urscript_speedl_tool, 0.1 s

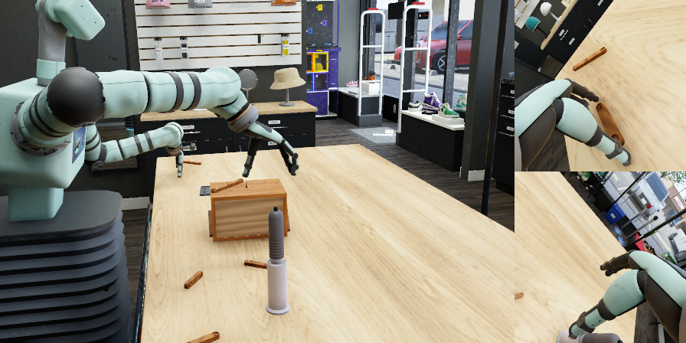R 17 283 1015, 0 100 0, 98 0 17, 81, tips 13 -10 103, 18 89 104, 3 89 105. L -326 530 1929, 0 100 0, 8 0 -100, 58, tips 13 9 104, 13 -87 104, 5 -37 62. Base. Camera 543, -1 27 96, 100 3 0

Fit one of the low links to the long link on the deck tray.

speedl(in_tool([0.000, 0.000, 0.000, 0.00, 0.00, 0.00]), a=5) # right
rq_move(0) # right
set_thumb([0.000, 0.000, 0.000]) # right
set_index([0.000, 0.000, 0.000]) # right
set_middle([0.000, 0.000, 0.000]) # right
speedl(in_tool([0.000, 0.000, 0.000, 0.00, 0.00, 0.00]), a=5) # left
rq_move(85) # left
set_thumb([0.000, -0.031, 0.006]) # left
set_index([0.000, 0.042, 0.002]) # left
set_middle([0.000, 0.000, 0.000]) # left
set_base([0.000, 0.000, 0.00])
